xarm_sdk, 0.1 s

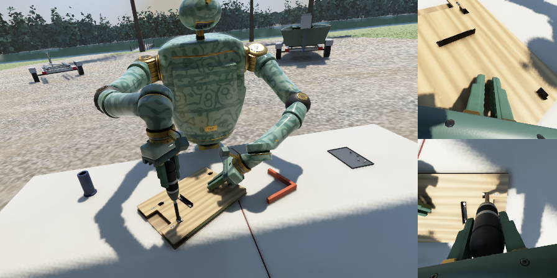R 608 -180 181, 0 -1 -100, 73 -68 1, 35. L 479 -58 36, -17 -77 -61, -98 22 0, 10. Base. Camera 1126 -124 534, -89 10 -44, 15 98 -9
right.set_servo_cartesian([608.4, -179.8, 180.7, 179.6, 0.1, 46.9])
right.set_gripper_position(271)
left.set_servo_cartesian([478.7, -57.6, 35.8, 179.9, -52.4, -102.5])
left.set_gripper_position(75)
base.move(0.0, 0.0, 0.0)

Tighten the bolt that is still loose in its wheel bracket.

right.set_servo_cartesian([609.0, -179.9, 178.0, 179.5, -0.2, 46.9])
right.set_gripper_position(3)
left.set_servo_cartesian([478.0, -56.9, 32.4, 179.7, -52.0, -102.4])
left.set_gripper_position(76)
base.move(0.1, 0.2, 0.0)
